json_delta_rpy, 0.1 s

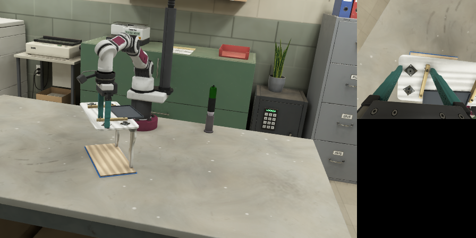R 544 12 204, -1 0 -100, -81 -59 1, 76. Camera 1778 473 669, -94 -15 -32, -19 98 9

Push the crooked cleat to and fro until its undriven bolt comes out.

{"arm": {"grip": 0.98}}
